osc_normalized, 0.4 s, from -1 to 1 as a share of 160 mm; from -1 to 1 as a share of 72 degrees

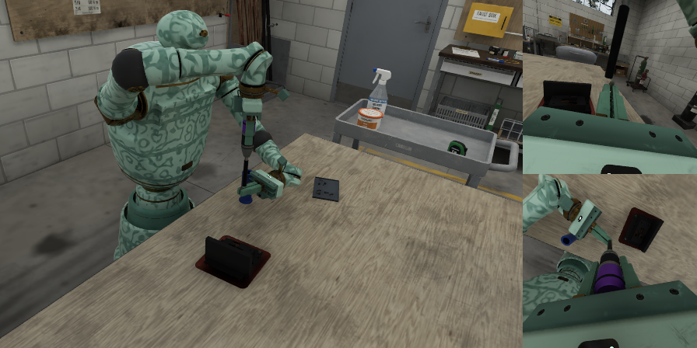R 504 -136 323, -1 0 -100, 62 -78 0, 35. L 497 -132 140, -26 -96 8, -97 26 0, 3. Base. Camera 1030 -970 784, -43 75 -50, 84 53 9

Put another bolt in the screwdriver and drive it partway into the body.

[-0.038, -0.009, -0.017, 0.000, 0.000, 0.000, 0.54, 0.000, 0.000, 0.000, 0.000, 0.000, 0.000, 1.00, 0.000, 0.000, 0.000]
